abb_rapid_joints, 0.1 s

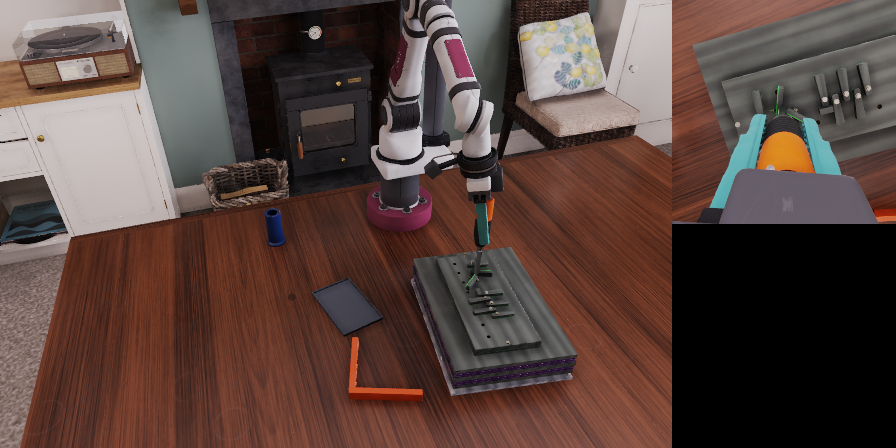R joints 0 15 109 -5 60 -86, 376 36 958, 8 15 -98, 89 -46 0, 30. Camera 1127 -416 1604, -79 17 -59, 25 97 -5
MoveAbsJ [0.2,15.4,109.2,-4.8,59.9,-86.0], vmax, fine, tool0;
g_MoveTo 29.6;

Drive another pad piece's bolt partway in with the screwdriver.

MoveAbsJ [0.3,15.5,109.3,-4.6,59.7,-86.3], vmax, fine, tool0;
g_MoveTo 0.0;
